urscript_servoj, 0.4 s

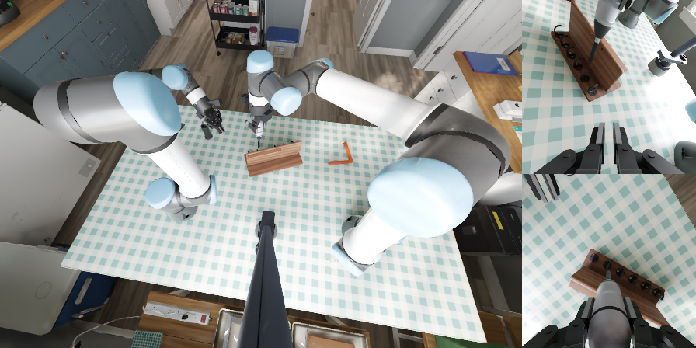R joints 44 15 88 104 90 -9, 399 91 247, 1 2 -100, 80 -60 0, 35. L joints -18 3 116 78 64 60, 419 285 173, -42 -59 -68, -90 18 40, 10. Camera -100 9 842, 42 6 -91, 15 -99 0
servoj([0.7655, 0.2663, 1.5310, 1.8168, 1.5723, -0.1605]) # right
rq_move(149) # right
servoj([-0.3115, 0.0453, 2.0182, 1.3566, 1.1221, 1.0485]) # left
rq_move(225) # left

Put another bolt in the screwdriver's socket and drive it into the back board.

servoj([0.7564, 0.2900, 1.6171, 1.9273, 1.5765, -0.1696]) # right
rq_move(176) # right
servoj([-0.4185, 0.0941, 1.9695, 1.4316, 1.3335, 1.4517]) # left
